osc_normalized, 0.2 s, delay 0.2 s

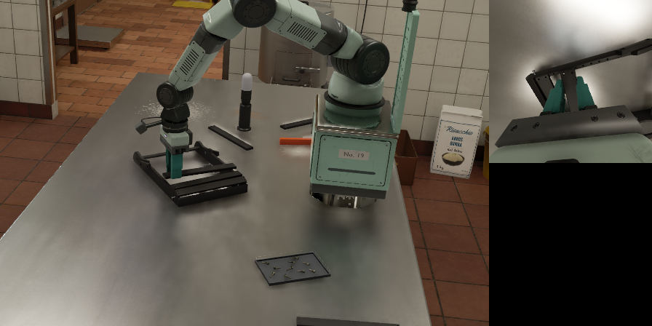R 463 94 58, 0 0 -100, 52 -86 0, 25. Camera 143 1740 874, 7 -90 -42, -99 -11 6

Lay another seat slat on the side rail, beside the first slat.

[-0.001, 0.001, -0.025, 0.000, 0.000, 0.000, 0.61]
